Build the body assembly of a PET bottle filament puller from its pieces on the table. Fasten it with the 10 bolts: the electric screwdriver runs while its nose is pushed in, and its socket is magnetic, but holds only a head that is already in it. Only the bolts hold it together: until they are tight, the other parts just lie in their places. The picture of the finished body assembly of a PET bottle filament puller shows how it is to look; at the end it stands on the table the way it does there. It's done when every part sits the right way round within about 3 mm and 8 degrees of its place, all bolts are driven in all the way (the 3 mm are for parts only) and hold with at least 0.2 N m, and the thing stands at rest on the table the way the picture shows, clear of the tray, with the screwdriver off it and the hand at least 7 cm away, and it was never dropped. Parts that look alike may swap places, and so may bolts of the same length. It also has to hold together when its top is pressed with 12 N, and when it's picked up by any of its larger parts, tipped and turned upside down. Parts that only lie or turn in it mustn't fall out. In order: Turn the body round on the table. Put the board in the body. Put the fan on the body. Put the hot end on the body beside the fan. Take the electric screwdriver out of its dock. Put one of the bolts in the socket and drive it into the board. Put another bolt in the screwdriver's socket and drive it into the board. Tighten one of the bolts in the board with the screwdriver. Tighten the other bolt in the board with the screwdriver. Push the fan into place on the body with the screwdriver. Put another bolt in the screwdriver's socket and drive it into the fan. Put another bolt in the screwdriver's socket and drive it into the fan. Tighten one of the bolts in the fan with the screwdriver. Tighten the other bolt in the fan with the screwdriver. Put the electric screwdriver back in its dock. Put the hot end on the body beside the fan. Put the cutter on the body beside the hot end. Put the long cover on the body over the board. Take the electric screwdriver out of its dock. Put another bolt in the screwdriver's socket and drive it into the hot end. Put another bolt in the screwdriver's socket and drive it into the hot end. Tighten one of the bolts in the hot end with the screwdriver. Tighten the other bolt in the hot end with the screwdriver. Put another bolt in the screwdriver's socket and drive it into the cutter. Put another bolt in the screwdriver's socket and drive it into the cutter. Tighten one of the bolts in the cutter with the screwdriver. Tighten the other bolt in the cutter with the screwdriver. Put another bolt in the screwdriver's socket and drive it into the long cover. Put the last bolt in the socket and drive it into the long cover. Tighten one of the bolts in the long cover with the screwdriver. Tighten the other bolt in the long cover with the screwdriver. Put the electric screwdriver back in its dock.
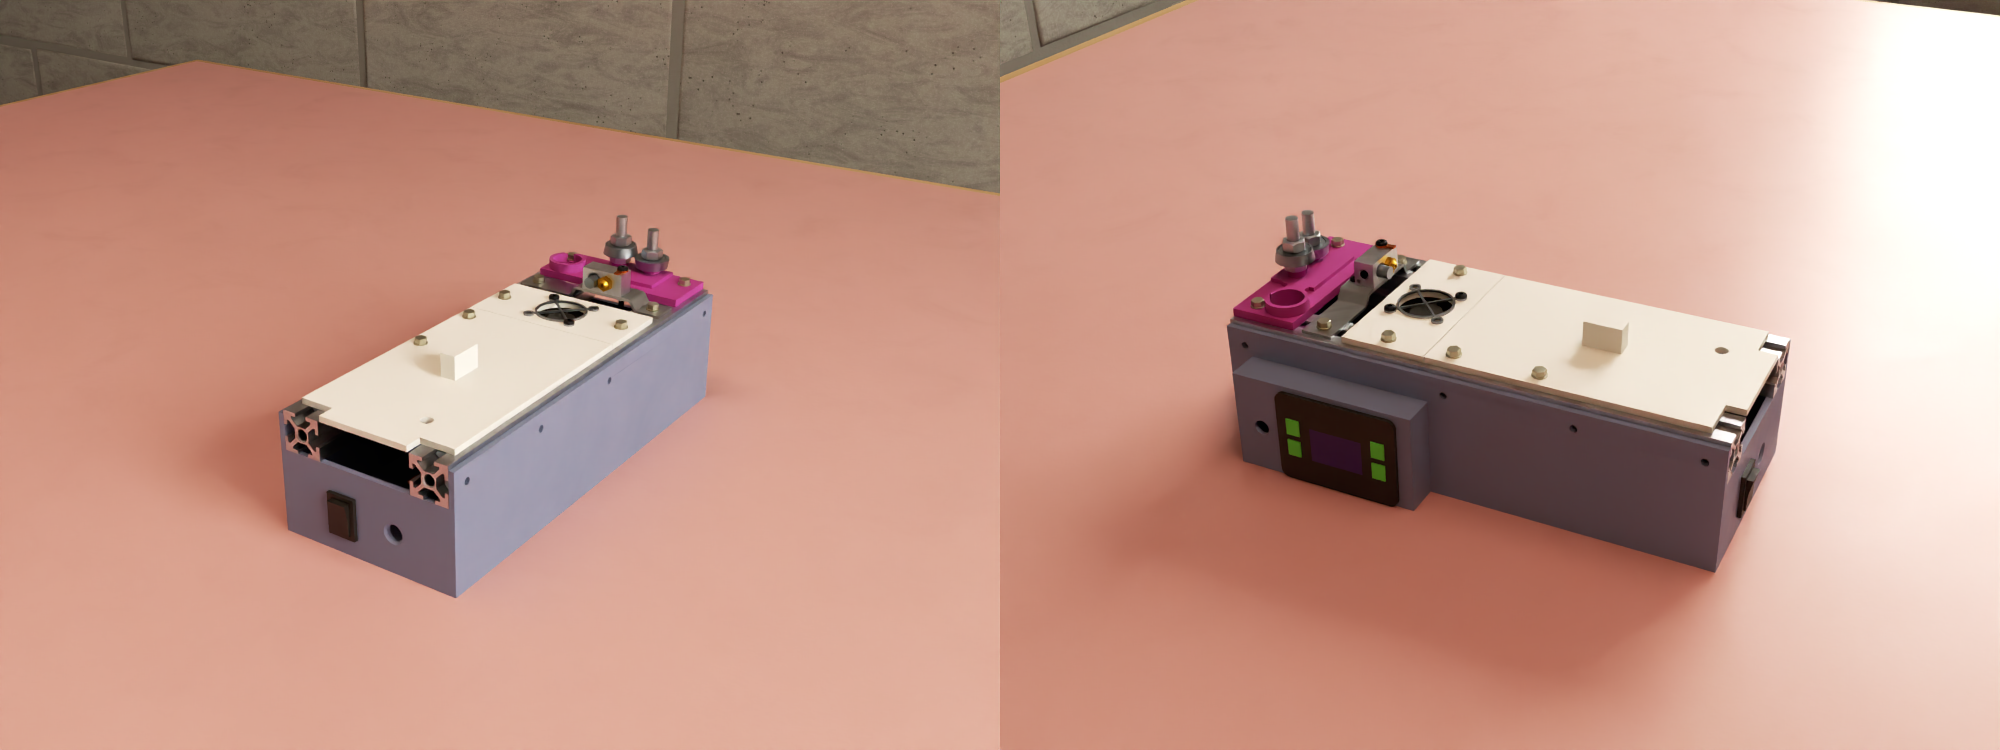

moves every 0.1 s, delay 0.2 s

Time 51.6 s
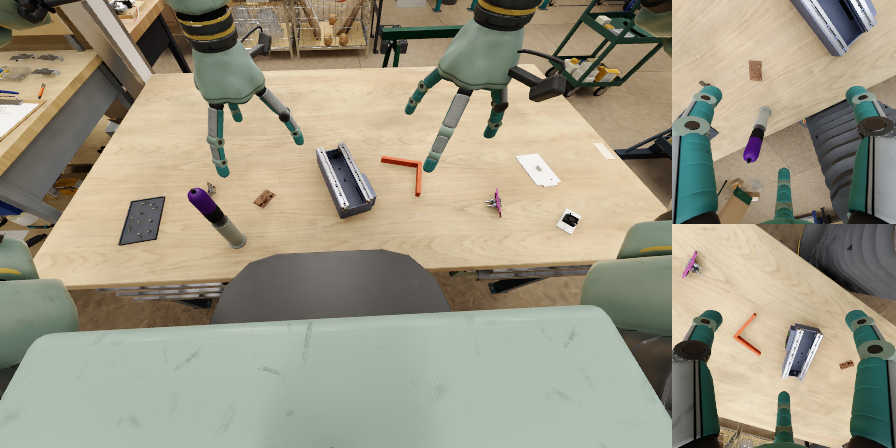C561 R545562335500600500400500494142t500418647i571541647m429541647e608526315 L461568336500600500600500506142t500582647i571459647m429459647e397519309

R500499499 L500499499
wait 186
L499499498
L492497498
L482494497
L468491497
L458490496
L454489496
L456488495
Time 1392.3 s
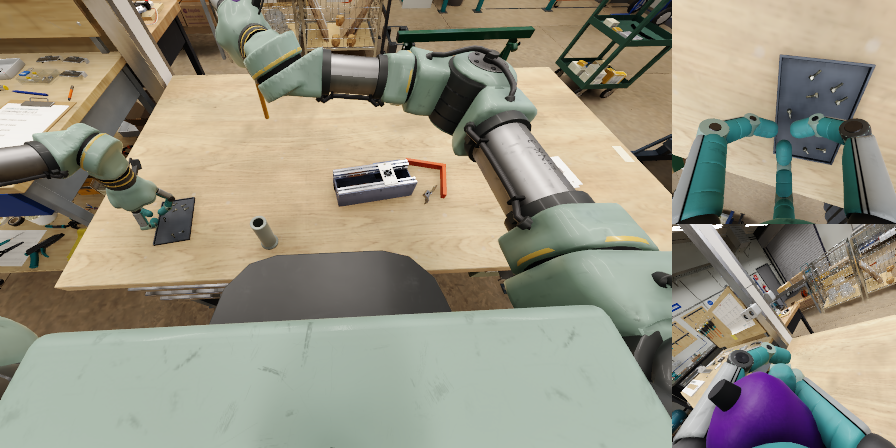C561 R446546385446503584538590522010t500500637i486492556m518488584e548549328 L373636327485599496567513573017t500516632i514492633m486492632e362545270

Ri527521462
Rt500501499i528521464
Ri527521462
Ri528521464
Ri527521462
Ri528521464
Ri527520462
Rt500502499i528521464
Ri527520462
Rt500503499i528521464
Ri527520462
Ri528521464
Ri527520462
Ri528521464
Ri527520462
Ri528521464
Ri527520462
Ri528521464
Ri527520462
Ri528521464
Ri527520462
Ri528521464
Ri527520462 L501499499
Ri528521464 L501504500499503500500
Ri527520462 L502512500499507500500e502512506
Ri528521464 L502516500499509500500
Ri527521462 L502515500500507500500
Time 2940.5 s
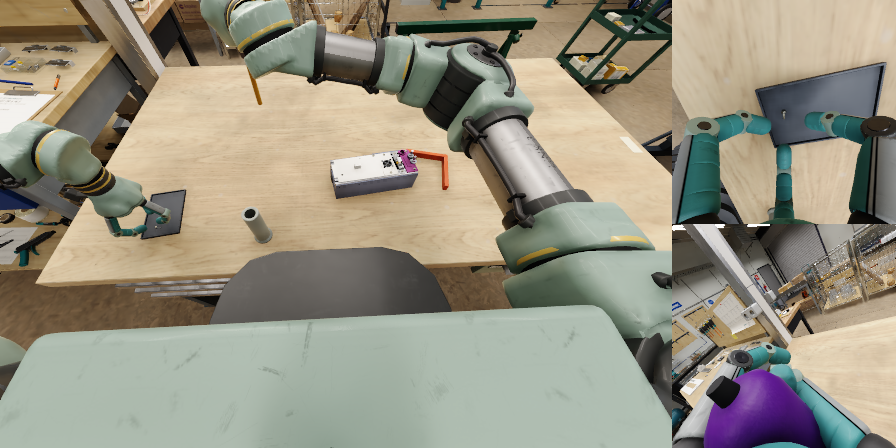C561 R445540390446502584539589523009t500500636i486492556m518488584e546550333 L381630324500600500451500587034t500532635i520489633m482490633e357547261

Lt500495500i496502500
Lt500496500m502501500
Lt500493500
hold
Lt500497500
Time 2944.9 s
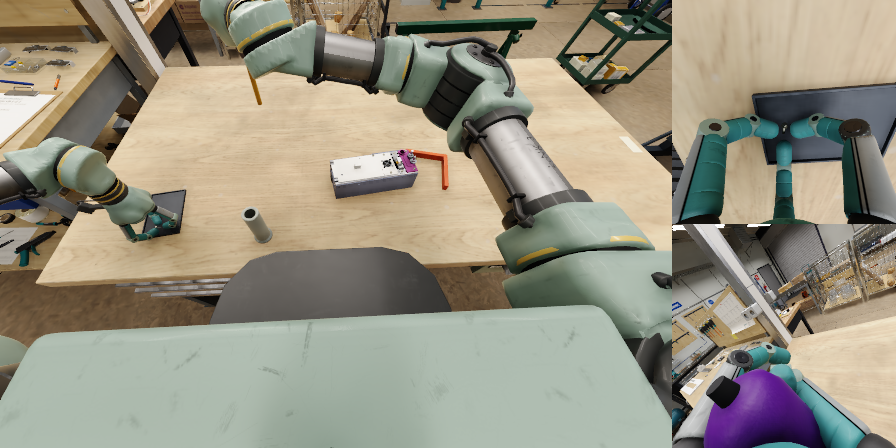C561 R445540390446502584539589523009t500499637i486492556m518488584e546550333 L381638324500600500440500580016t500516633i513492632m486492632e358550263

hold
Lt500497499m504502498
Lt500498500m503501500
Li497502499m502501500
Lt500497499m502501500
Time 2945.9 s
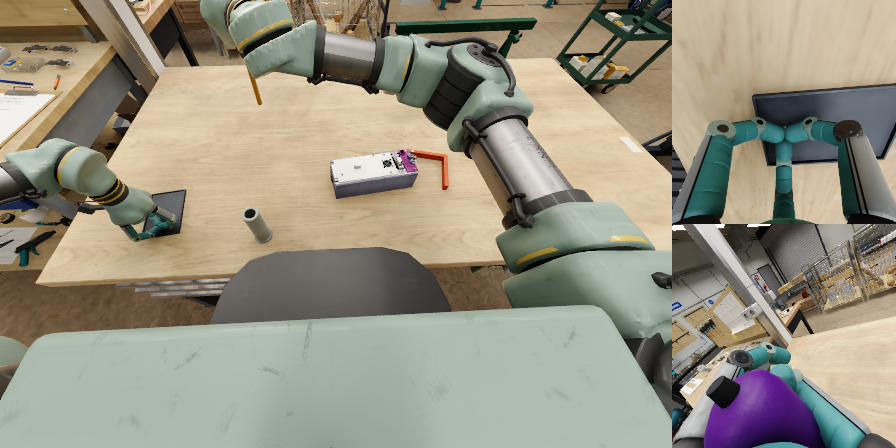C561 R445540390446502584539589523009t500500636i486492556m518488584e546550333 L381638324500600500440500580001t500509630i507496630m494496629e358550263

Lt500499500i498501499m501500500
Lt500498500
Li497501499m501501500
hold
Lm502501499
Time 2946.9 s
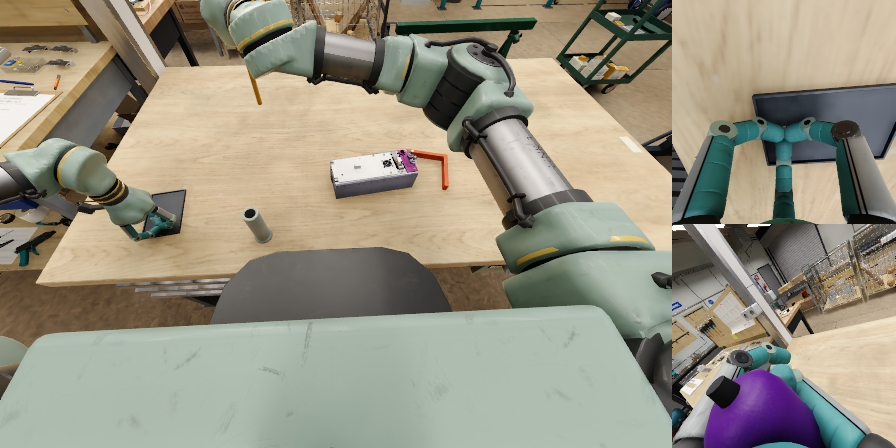C561 R445540390446502584539589523009t500500636i486492556m518488584e546550333 L381638324500600500440500580000t500508631i507496631m494496631e358550263

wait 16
L501496499
L500489499
L502479500501502500500i497502498
L506468501502506498500
L513465504505514494500
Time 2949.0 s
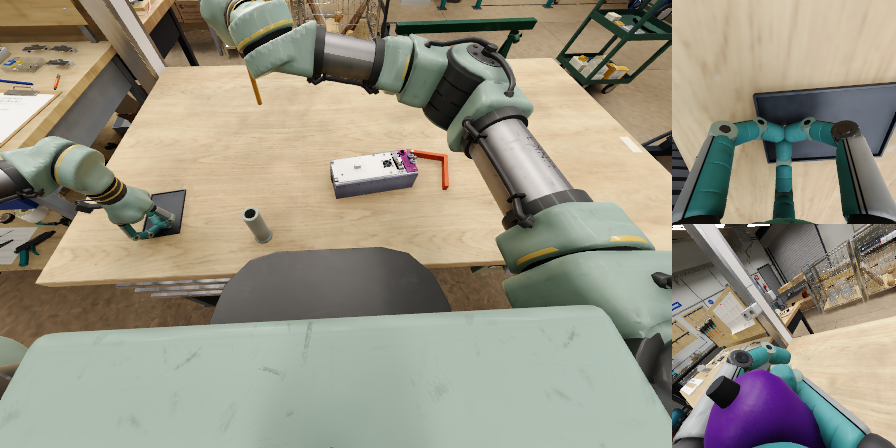C561 R445540390446502584539589523009t500500636i486492556m518488584e546550333 L381636324500600500440500580000t500508632i507496631m494496631e358550263

L523470508509525489500
L530477513513534486500
L533480516516538485500
L533480517519538486500
L533480516521537487500
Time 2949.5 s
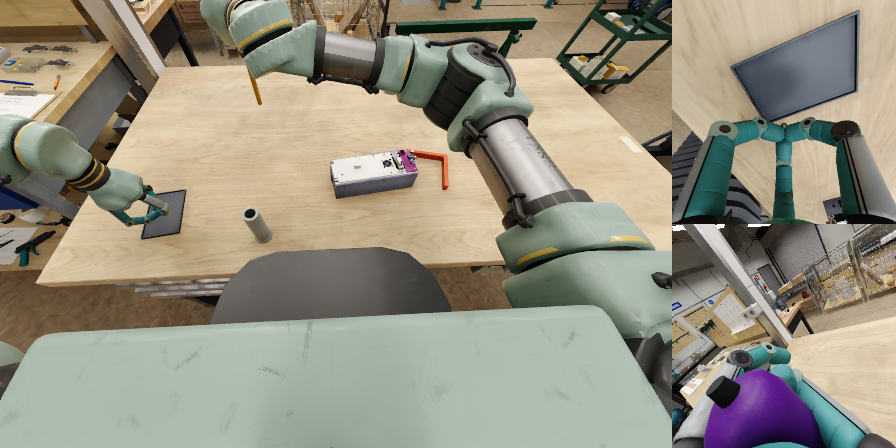C561 R445540390446502584539589523009t500500636i486492556m518488584e546550333 L390624328516598510470495595000t500508632i507496631m494496631e357548258

L533481514523536488500
L534481514525536488500
L534482514528534489500
L535482516530533491500
L535483516532531492500
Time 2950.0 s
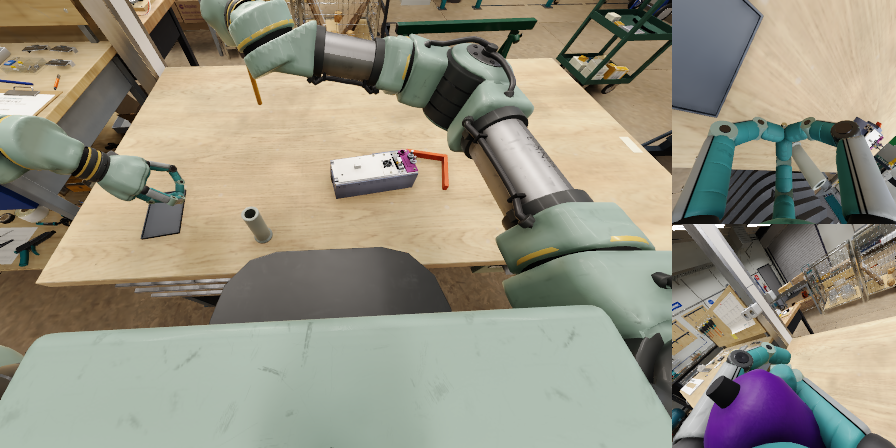C561 R445540390446502584539589523009t500500636i486492556m518488584e546550333 L406615336545586524522463590000t500508632i507496631m494496631e356549256

L535483516534529493500
L534482515536527494500e502506509
L533481515537525495500
L533481516539523496500
L534482516540521496500
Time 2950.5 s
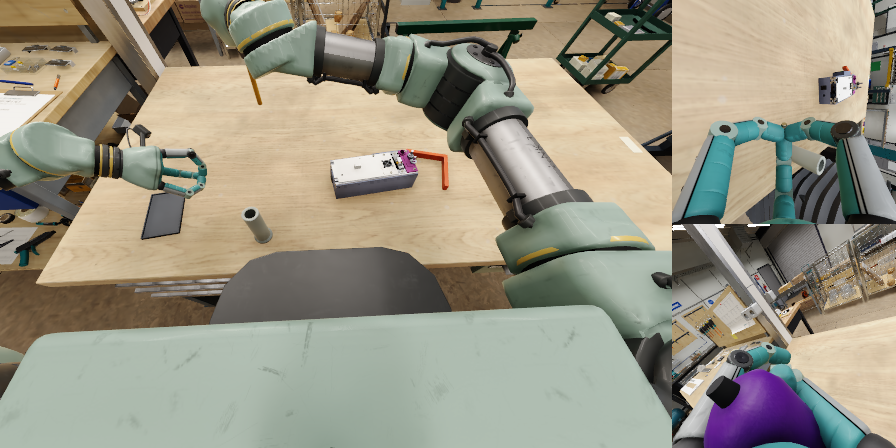C561 R445540390446502584539589523009t500500636i486492556m518488584e546550333 L422607344568563537549423542000t500508632i507496631m494496631e356552258

L534482515541519497500
L534482515542516497500
L534482515544513498500
L535483515545510498500
L535484516545508498500
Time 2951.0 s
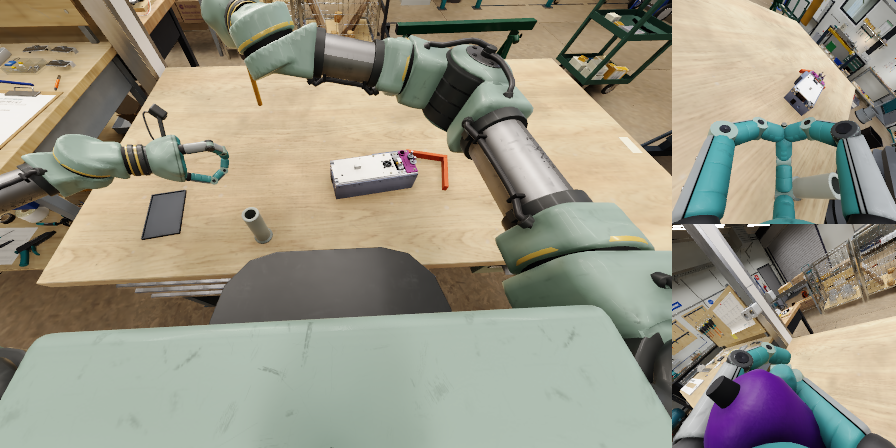C561 R445540390446502584539589523009t500500636i486492556m518488584e546550333 L437599352584533544547416473000t500508632i507496631m494496631e358560263

L536484517543506499500
L537486517537504499500e526557520
L538488517525502499500e528549522
L535493515513501499500e526538522
L528494512
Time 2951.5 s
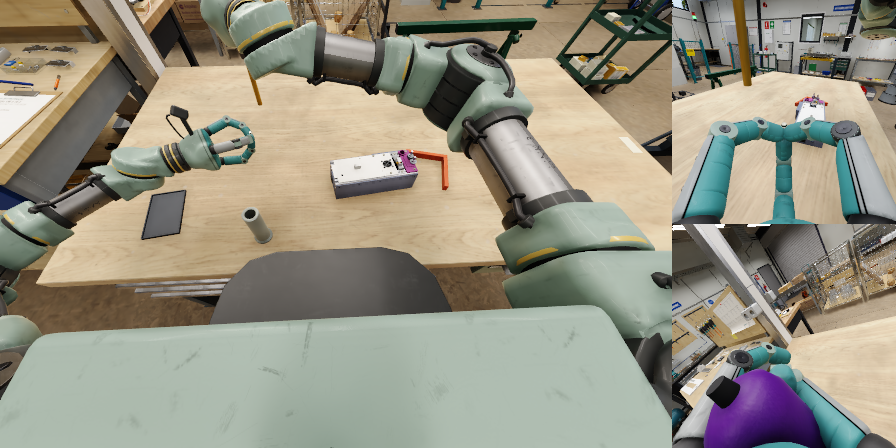C561 R445540390446502584539589523009t500500636i486492556m518488584e546550333 L454592360589502545540450423000t500508632i507496631m494496631e366581271

L520497507e514514514
L511497503
hold
hold
hold
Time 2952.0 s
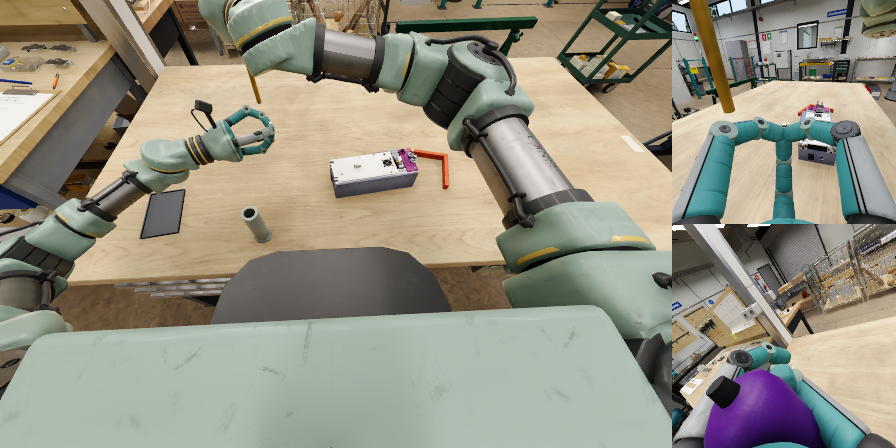C561 R445539390446502584539589523009t500500636i486492556m518488584e546549333 L463589365589498545539455420000t500508631i507496631m494496631e373590278

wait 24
R502498498
R505498493
R509499486
R514501478
R517502473
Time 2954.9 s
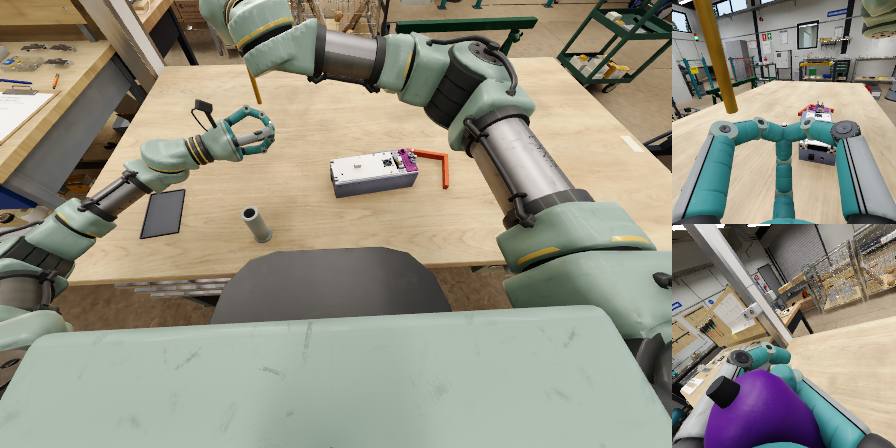C561 R445539389446502584539589523009t500500636i486492556m518488584e546550333 L463589365589498545539455420000t500508631i507496631m494496631e374590278

R517502475499500499500
R513500480
R507500488
R503499494
hold
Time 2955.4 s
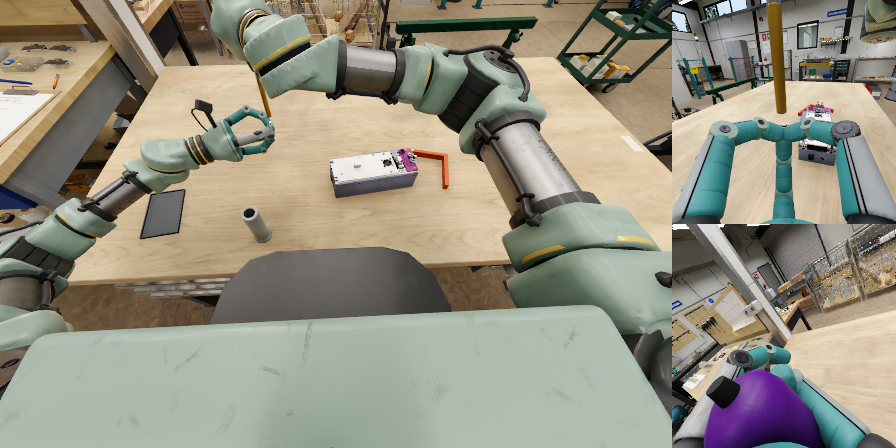C561 R451541379445502584539589523009t500500636i486492556m518488584e552552333 L463589365589498545539455420000t500508631i507496631m494496631e373590278

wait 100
R501501499
R500505500
R500506500
hold
hold
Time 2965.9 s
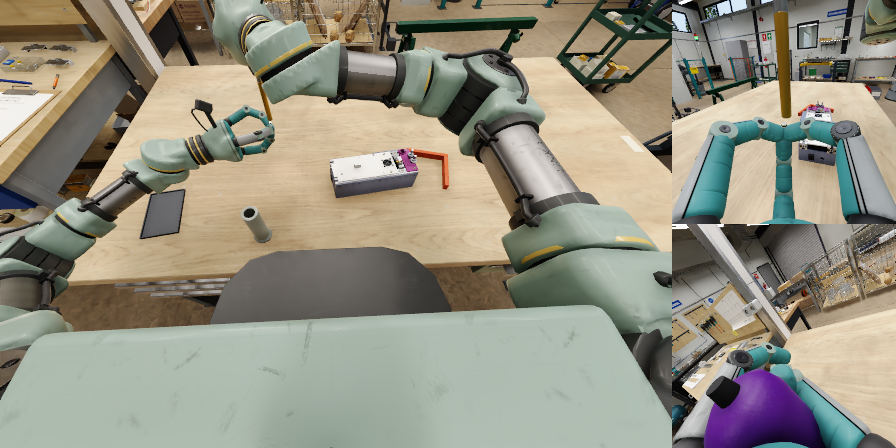C561 R451542379445503584539589523009t500500636i486492556m518488584e552553333 L463589365589498545539455420000t500508631i507496631m494496631e374590278

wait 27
R501500499
R501502500
R501504501
R501504501
R501505500
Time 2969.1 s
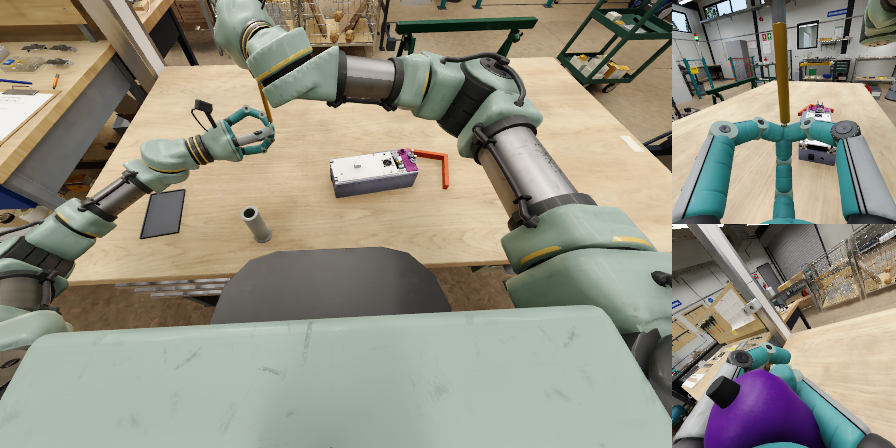C561 R451544379445502584539589523009t500500636i486492556m518488584e552554333 L463589365589498545539455420000t500508631i507496631m494496631e374590278

R501505500 L501497499501500500500t500498499m503502499
Li497503498
Lt500497498m504503497
Lt500496498i496504497m505503497
R501502499 Lt500496497i495504496m506504496
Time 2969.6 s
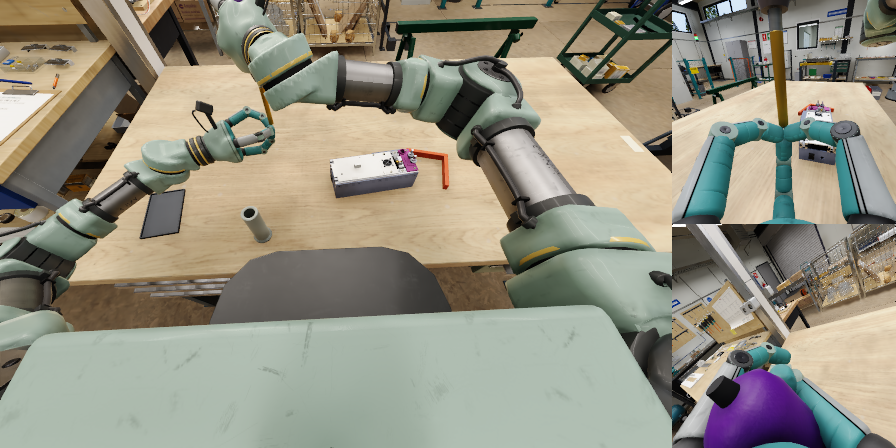C561 R451546380446503584540589522009t500500636i486492556m518488584e552555333 L463590365589498545539455420000t500508632i506495632m493496631e374591278

Lm507504496
Lt500496497i495505495
R501503499
hold
hold
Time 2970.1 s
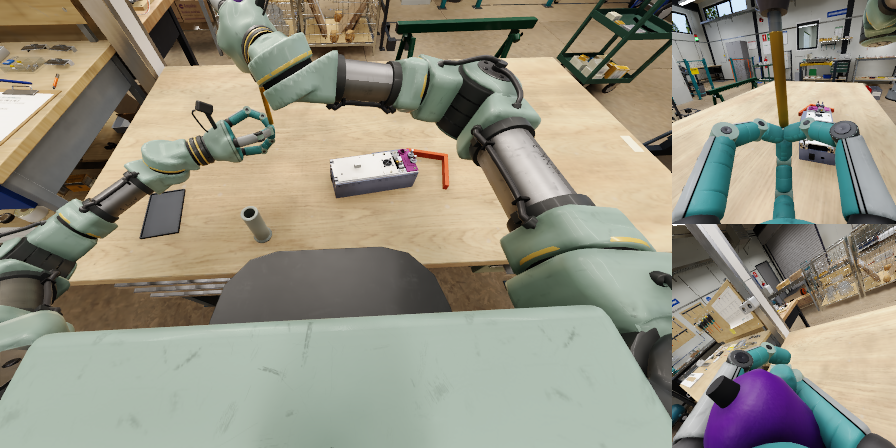C561 R451546380446504584540589522009t500500636i486492556m518488584e552555333 L463590365589498545539455420000t500508632i505495632m492496631e374591278

Lt500498499i497502498m504502498
hold
hold
Lt500498498
hold
